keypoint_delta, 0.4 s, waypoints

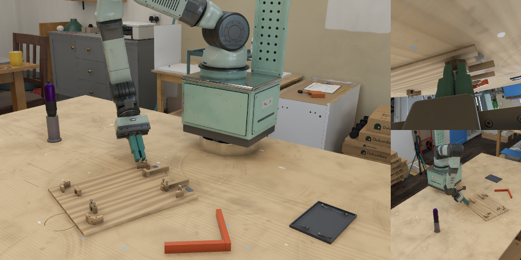R -151 448 1054, 30 73 -61, 91 -2 41, 6. Camera 485, 1 33 95, 100 -2 0

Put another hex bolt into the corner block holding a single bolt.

R501502499486500494513499507
